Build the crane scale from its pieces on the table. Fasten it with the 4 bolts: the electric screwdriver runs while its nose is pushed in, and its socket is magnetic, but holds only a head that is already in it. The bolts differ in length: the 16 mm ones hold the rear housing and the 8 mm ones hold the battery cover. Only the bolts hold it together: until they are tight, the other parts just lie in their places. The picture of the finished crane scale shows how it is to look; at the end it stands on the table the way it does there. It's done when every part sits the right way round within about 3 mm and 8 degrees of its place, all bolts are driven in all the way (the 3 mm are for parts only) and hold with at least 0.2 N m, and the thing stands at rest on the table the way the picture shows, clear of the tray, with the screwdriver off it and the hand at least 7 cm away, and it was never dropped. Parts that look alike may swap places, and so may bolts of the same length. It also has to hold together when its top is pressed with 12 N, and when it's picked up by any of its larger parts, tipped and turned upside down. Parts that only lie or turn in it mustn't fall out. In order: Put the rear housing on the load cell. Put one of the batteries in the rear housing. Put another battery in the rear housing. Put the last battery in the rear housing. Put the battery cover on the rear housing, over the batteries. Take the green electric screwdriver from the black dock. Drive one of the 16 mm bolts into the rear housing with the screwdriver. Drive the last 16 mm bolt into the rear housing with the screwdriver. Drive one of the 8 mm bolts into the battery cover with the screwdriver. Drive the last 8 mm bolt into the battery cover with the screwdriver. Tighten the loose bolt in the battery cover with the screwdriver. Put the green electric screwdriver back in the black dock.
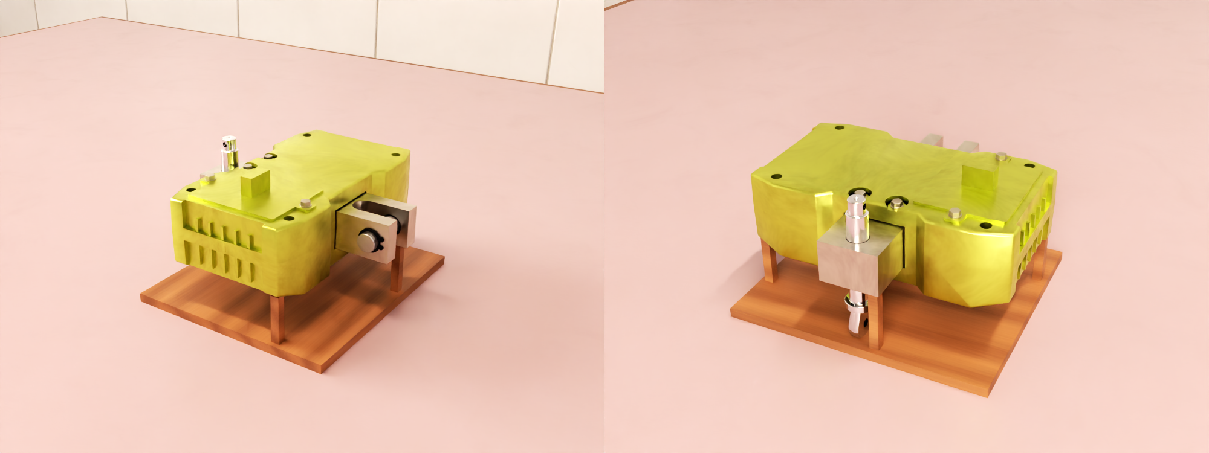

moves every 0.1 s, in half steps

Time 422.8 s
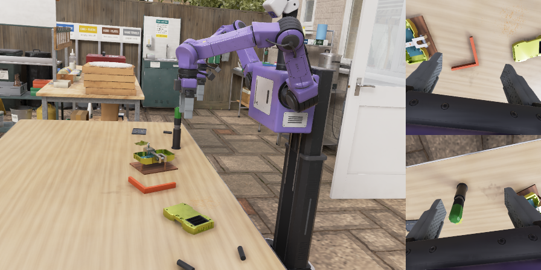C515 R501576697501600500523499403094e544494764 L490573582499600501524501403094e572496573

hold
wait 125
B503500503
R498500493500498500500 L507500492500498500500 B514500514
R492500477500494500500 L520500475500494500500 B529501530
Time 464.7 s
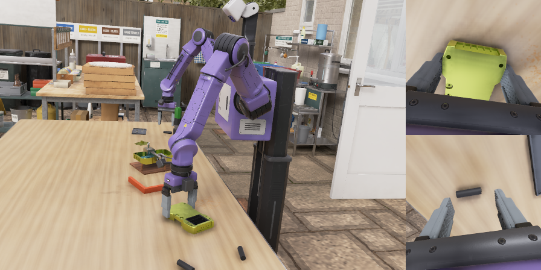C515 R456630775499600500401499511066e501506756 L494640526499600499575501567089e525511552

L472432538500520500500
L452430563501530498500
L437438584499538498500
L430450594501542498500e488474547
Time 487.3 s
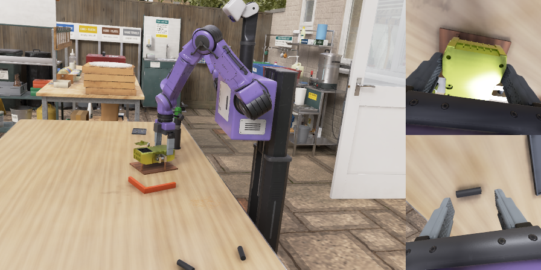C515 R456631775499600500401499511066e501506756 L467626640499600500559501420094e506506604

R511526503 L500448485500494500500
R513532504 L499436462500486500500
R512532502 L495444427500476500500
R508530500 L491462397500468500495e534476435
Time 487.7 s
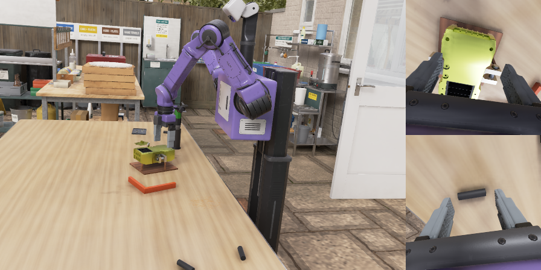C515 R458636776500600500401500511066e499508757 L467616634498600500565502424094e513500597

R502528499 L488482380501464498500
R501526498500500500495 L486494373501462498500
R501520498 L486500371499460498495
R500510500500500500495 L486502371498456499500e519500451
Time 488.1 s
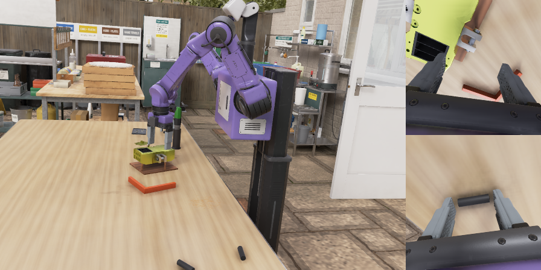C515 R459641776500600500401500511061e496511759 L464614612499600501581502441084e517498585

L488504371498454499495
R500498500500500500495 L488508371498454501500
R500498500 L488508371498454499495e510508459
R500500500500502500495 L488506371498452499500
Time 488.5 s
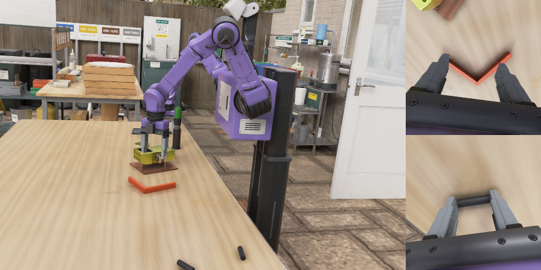C515 R459641776500600500401500511052e496512759 L463615589499600500594501467074e520499577

L490506372498450499495
R500500500500500500495 L493506371498448501500e506512464
L501506371498448501497
L509506371498446499500
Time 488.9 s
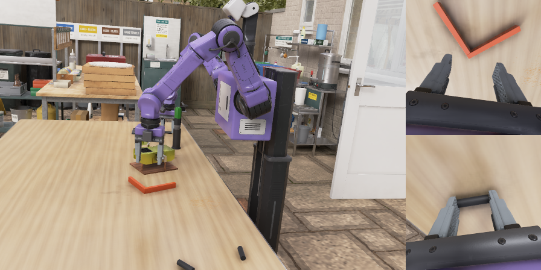C515 R459641776500600500401500512048e496512759 L462616566499600500600501498066e522501569

L523506375498446499500e512510466
L534508379498446499500
L549508383498446499500
L561508387498446499500
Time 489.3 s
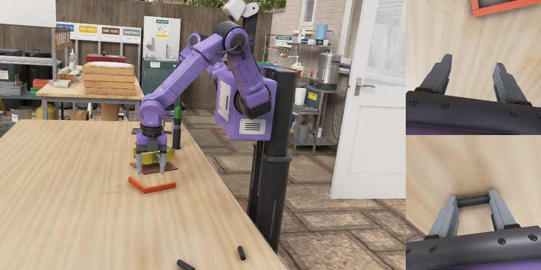C515 R459641776500600500401500512048e496512759 L468617544499600500595501531066e525503563

L573506395498446499500e533500472
L581504403498446499500
L588504407498448499500
L590506410498448499500
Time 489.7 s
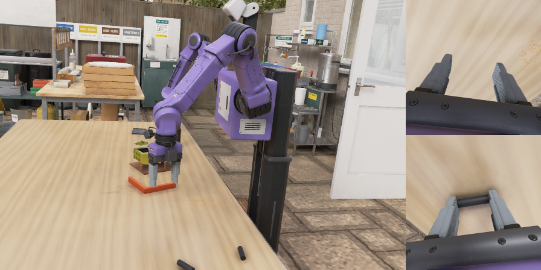C515 R459641776500600500401500512048e496512759 L483618526500600499579501561066e531503558

L591506412498448499500
L593506413498448499500
L593504413498450499500e517506486
L593504411500452500500e503510489
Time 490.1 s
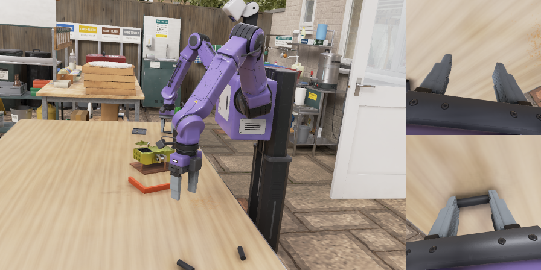C515 R459641776500600500401500512048e496512759 L499619510500600499555501583066e536503555

L591504410501452498500e491514487
L591504410499454498500
L591506410498456499500e495524474
L593508411498458499500
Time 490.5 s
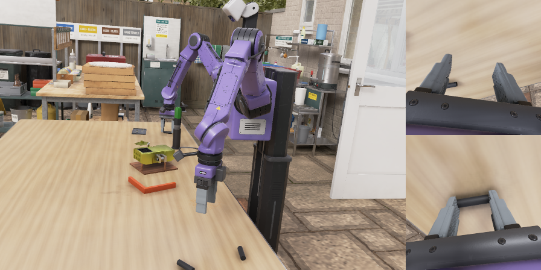C515 R459641776500600500401500512048e496512759 L516620494500600499529501596066e536507551

L591510412498460499500
L588514414500460500500
L582524422500466500500
L573534432498470499500
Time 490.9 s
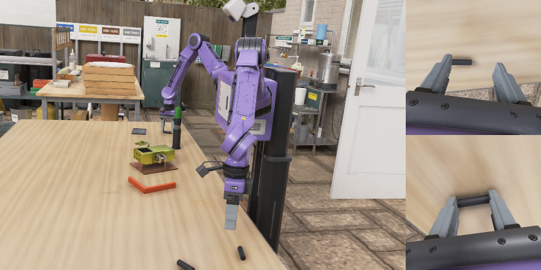C515 R459641776500600500401500512048e496512759 L532623479500600500504500600066e540514543

L552540451498478499500
L532540470498484499500
L513530485498490499500
L504516495
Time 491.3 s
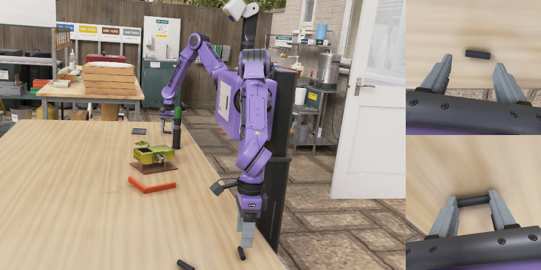C515 R459641776500600500401500512048e496512759 L540630472501600499492501600066e542521537

hold
hold
hold
hold
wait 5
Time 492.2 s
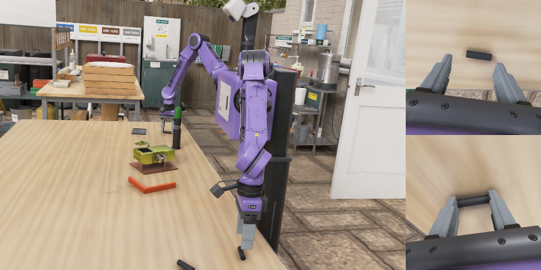C515 R459641776500600500401500512048e496512759 L540630472501600499492501600066e541522537

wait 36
R501486498500498500500
R500464494500496500500
R492444472500486500500
R480436442500476500500
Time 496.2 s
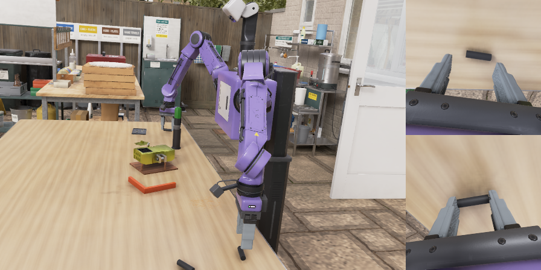C515 R458636774499600500400499509048e499508757 L540630472501600499492502600066e541521537

R468442411500464500500e513462456
R463456393500458500500
R461470386498454499500
R462480384498452499500
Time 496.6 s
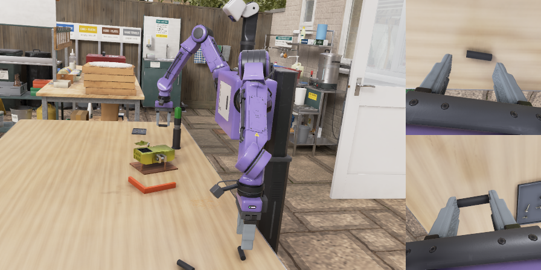C515 R453627757499600500401499484048e499502748 L540630472501600499492501600066e541521537

R462484384498450499500
R460484382498448499500e481498465 L500500500
R460484382498446499500
R458484381498444499500
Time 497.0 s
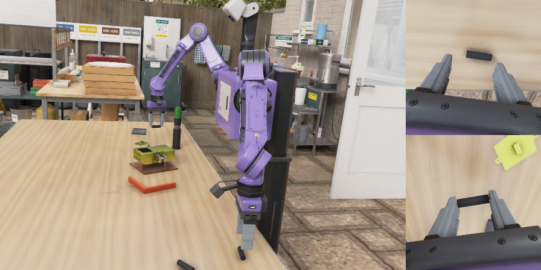C515 R446624735500600500411500454048e496501740 L540630472501600499492501600066e541522537

R460484382500442500500
R463484380499440502500e473508471
R468484378498440501500
R472484377498440501500
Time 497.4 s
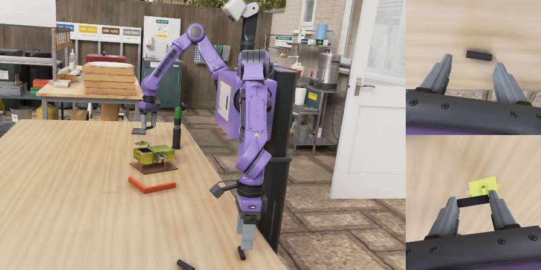C515 R440621714500600500434500424048e491502734 L540630472501600499492501600066e541521537

R478486377498440499500
R487484375498440499500
R495484375498440499500
R502482375498442499500e478514462
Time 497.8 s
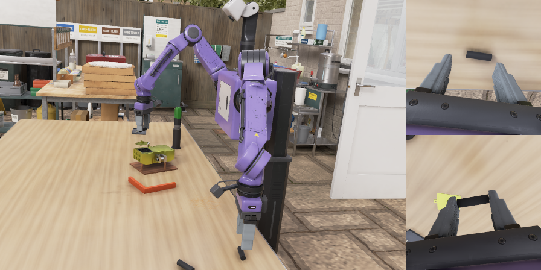C515 R437618691501600500467500406048e486504726 L540630472501600499492501600066e541521537

R512484376498442499500
R520482377498442499500
R526482378499444502500
R528482377499446502500e488514450
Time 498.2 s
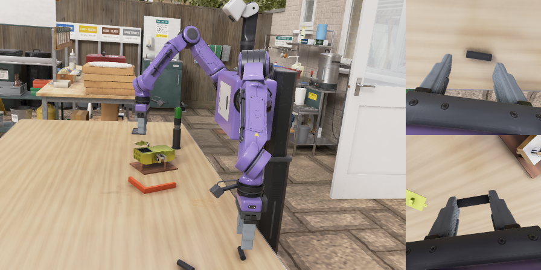C515 R441615669501600500503500400048e484506717 L540630472501600499492502600066e541521537

R528482377498448499500
R530484379498448499500
R529488381498452499500
R529492381498454499500
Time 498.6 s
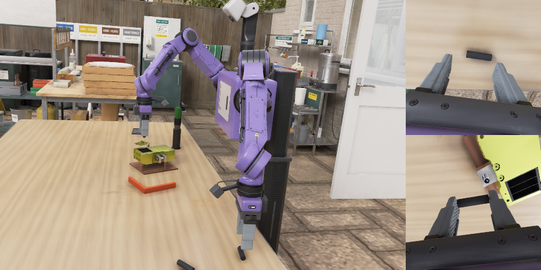C515 R446612648501600500535500406048e481509707 L540630472501600499492502600066e541521537

R527504389500460500500
R524516405500466500500
R516528432498476501500
R510534459498482501500
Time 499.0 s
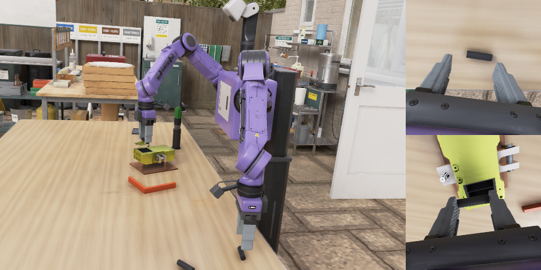C515 R451614630501600501555500417048e480515695 L540630472501600499492501600066e541522537

R503526482
R502514494
hold
R500500500500500500500
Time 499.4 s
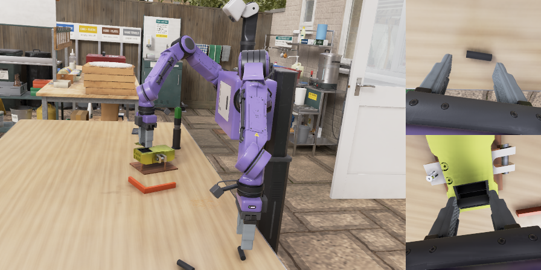C515 R451618627500600500559500419048e479517692 L540630472501600499492501600066e541522537

hold
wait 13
R500504500497500497500e488508513
R498510499492500493500
R498512499488500492500
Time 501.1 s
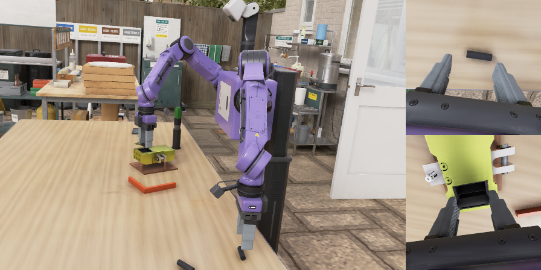C515 R451618627502600498559497419048e478519694 L540630472501600499492501600066e541522537

R498512501488500492500
R499508502492500493500
R502508501
R500506500
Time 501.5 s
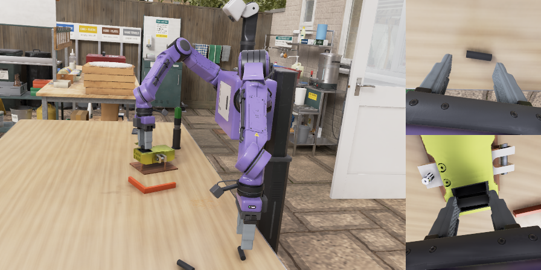C515 R451620627507599492558490419048e475521697 L540630472501600499492501600066e541522537

R500506500
R499506502501500502500
R499504504
R497504503505500504500
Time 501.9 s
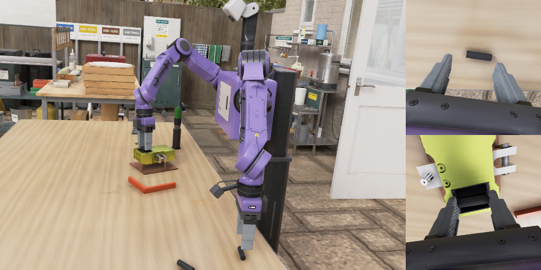C515 R451621627506600493559491419048e475521697 L540630472501600499492501600066e541522537

R497504503508500507500
R499504502510500507500
R500506500510500507500
R500506500507500504500
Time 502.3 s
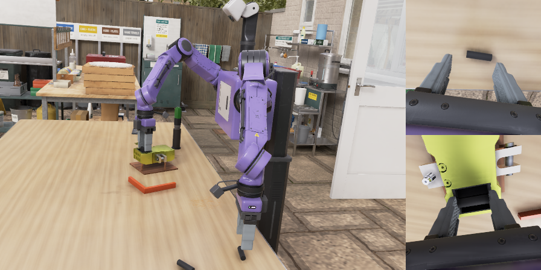C515 R450622628502600498559498419048e477520693 L540630472501600499492501600066e541522537

R500506500
R500504500
R502504501
R502504501
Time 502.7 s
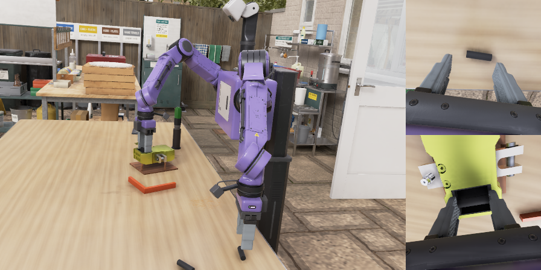C515 R450623628501600500559499419048e477521692 L540630472501600499492501600066e541522537

hold
R500502500500500500500
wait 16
R502502501
R502502499
hold
hold
R502502499
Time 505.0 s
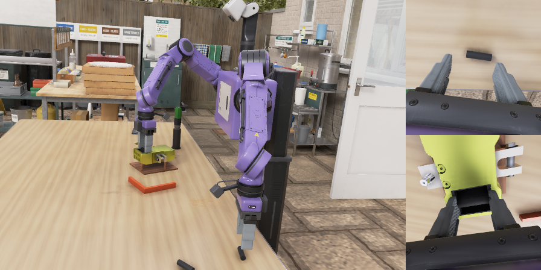C515 R451623628500600500559500419048e477520691 L540630472501600499492501600066e541522537

R502502499500500500514
R502502499500500500507
R498502499500500500495
hold
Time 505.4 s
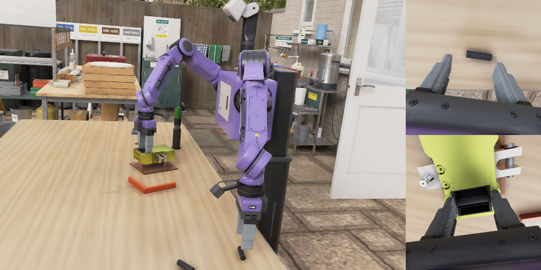C515 R451623628501600500559500419058e477520691 L540630472501600499492501600066e541522537

hold
hold
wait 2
R500500500500500500503
R500500500500500500503
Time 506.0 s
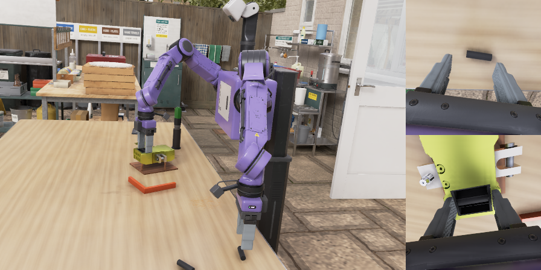C515 R451623627501600500559499419061e477521691 L540630472501600499492501600066e542522537

R500500500500500500496
hold
hold
hold
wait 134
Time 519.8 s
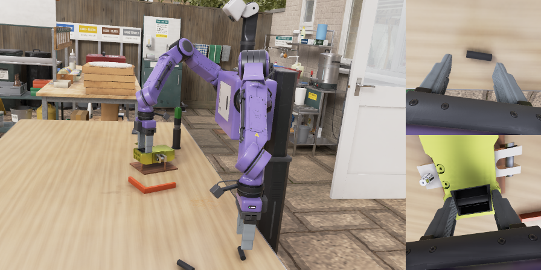C515 R451623627501600500559500419057e477521691 L540630472501600499492501600066e541522537

R501488504500498500500 L499504504
R500470506500494500500 L500514508
R496456526500484500500 L498524512500498500500
R489454557500470500500 L500530513
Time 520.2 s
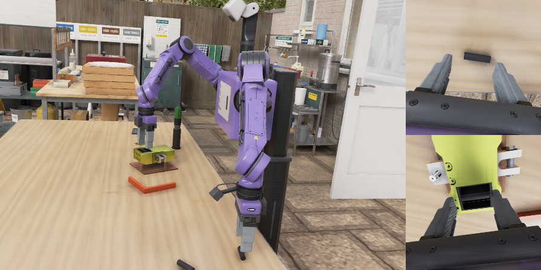C515 R450618630501600500564500423057e478518694 L540633473501600499491501600066e541522536

R483466591500456500495 L499532510
R479482611500446500500e484484608 L500530508500498500500
R477498618500440500495 L500528506
R477506618500436500500 L501524504
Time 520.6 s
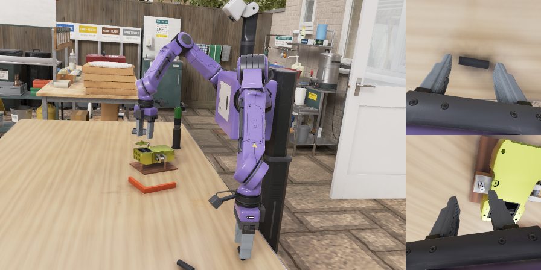C515 R446615650500600499586499448047e476514712 L540639475501600499490501599066e541525535

R477512618502432501495e487518615 L499518502500500500495
R479514619502430501500 L499510502
R479516621502428499495 L500504500
R479516619502428499500 L500500500500500500495
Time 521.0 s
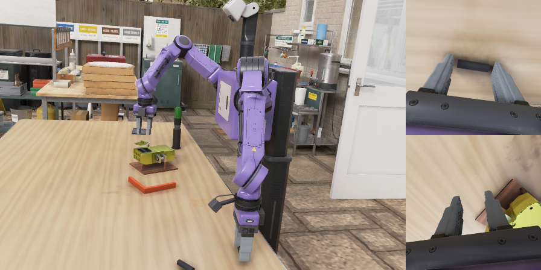C515 R442617671500600500599500490037e474518733 L540641475501600499490501599056e541526534

R479516619502428501495e514544613
R479516619502428501500 L500500500500500500495
R479516619500430500500
R479518619501430498500 L500498500500500500495
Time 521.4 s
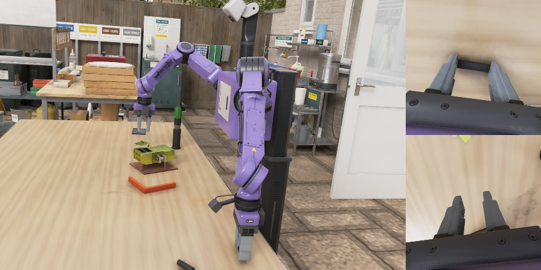C515 R438619693500600499594500534032e478526753 L539641475501600499490501599049e541527534

R478522617502434501500
R480528615502438501500e539558580 L500500500500500500495
R481534605502446501503
R486540590502456501500
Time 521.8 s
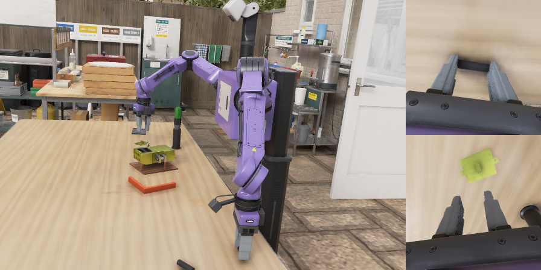C515 R434624712500600499575500566035e485536768 L539641475501600499490501599048e541526534

R489542566502466501495
R492542539502476501500
R496532520502486501500
hold
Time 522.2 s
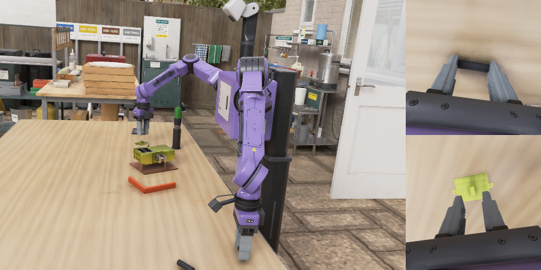C515 R432631719500600500565500576030e487541772 L539641475501600499490501599048e541526534

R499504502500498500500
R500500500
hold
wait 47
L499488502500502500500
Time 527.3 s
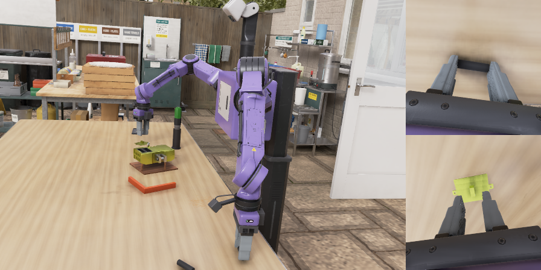C515 R432632719500600500565500576030e487541772 L539641475501600499490501599048e541526534

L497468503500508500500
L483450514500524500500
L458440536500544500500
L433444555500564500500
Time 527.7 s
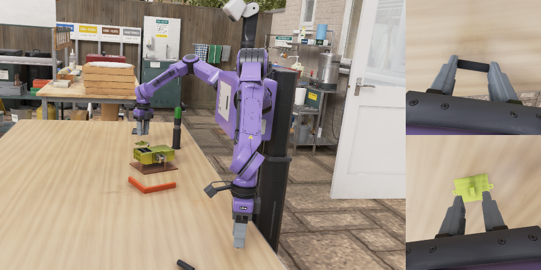C515 R432631719500600500565500576030e487541772 L535632478501600499508501600049e540520538

L417456567500574500500
L412470570500578500500
L413480568502578501500e493468531
L418486565502578501500
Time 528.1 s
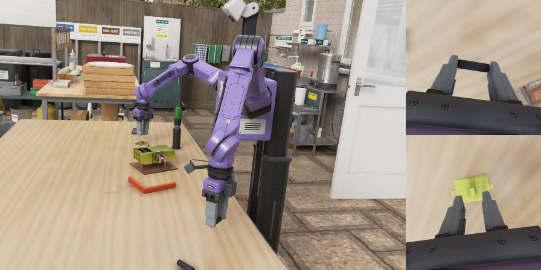C515 R432632719501600500565500576030e487541772 L519627490500600498554501584048e537512545

L420490564502578501500
L423490561500578500500
L426492559500578500500e496488513
L427490557500578500500
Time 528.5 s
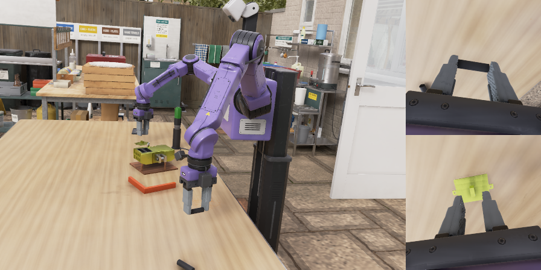C515 R432632719500600500565500576030e487542772 L505625501500600498588501548048e536508549

L428492558502578501500
L429492556502578501500
L431492557500578500500
L432492555500578500500e496502499
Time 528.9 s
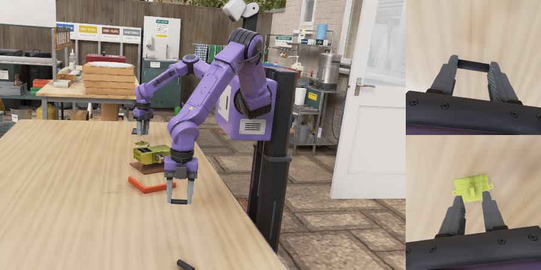C515 R432632719500600500565500576030e487542772 L492624511499600499600501501048e535507551

L432492553500578500500
L433492551502578501500
L435492551502578501500
L436492552500578500500
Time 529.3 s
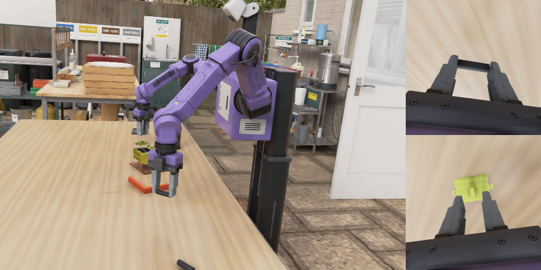C515 R432631719500600500565500576030e487541772 L479622520499600500588501453048e533509550

L436492554500578500500
L436492554500578500500e488516490
L438492554502578501500
L442492556501578502500
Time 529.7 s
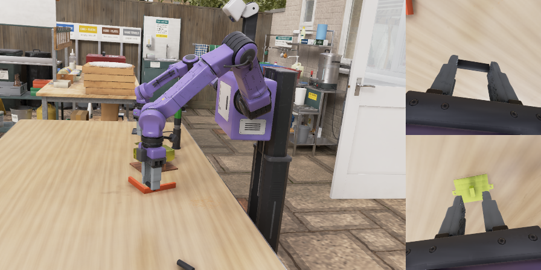C515 R432632719500600500565500576030e487542772 L467621530500600500555501416048e530511549

L447492559502578501500
L450492562500578500500
L453492565500578500500
L457492568499578502500e483514495
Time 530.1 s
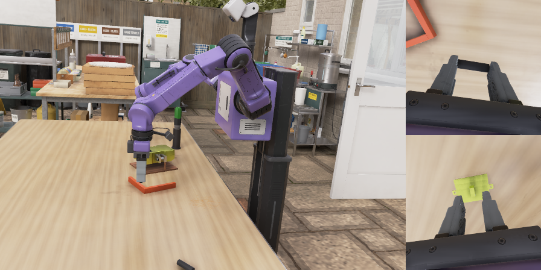C515 R432632719500600500565500576030e487542772 L458619542500600501508501400048e526514548

L462490572501578502500
L468490574502578501500
L473488577500578500500
L480490580500578500500
